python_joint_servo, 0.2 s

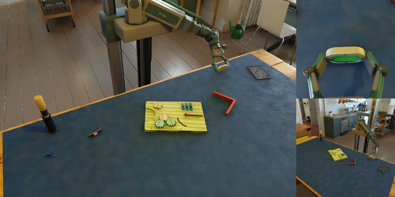R joints -62 65 48 43 -53 -55 -86, 446 432 30, 73 -3 -69, -5 -100 0, 78. Torso joints 693. Base. Camera 1321 -543 872, -66 32 -67, 44 90 0
arm.servo_j([-1.089, 1.126, 0.048, 0.043, -0.932, -0.961, -1.504])
arm.gripper.move(0.078)
torso.move(0.693)
base.move(0.000, 0.000, 0.000)

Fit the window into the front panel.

arm.servo_j([-1.062, 1.187, 0.057, 0.053, -0.729, -1.078, -1.558])
arm.gripper.move(0.073)
